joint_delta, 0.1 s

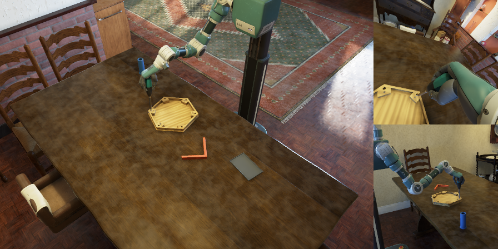R joints 27 13 -13 92 -5 -79 47, 649 -195 945, 17 9 -98, 84 -54 9, 25, tips 14 26 124, 23 64 125, 5 68 125, -10 43 56, -22 42 51. Torso joints 791. Base. Camera 1360 918 2011, -46 -52 -72, -73 68 -2

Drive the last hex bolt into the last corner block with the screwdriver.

R515491482485454457590485t502529489i499489497m500482492r500500500l500500500 B500500500
